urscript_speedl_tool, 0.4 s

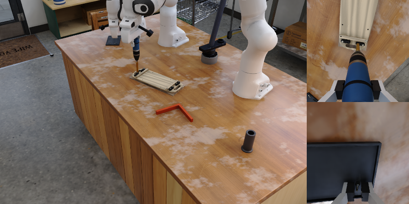R -283 899 1986, 0 99 10, 0 -10 99, 9. L -109 700 1457, 4 100 -2, -46 0 -89, 36. Camera 917, -1 60 80, 100 2 0

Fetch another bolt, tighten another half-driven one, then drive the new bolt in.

speedl(in_tool([-0.013, 0.004, -0.025, 0.12, -0.02, 0.00]), a=5) # right
rq_move(224) # right
speedl(in_tool([0.000, 0.000, 0.000, 0.00, 0.00, 0.00]), a=5) # left
rq_move(255) # left
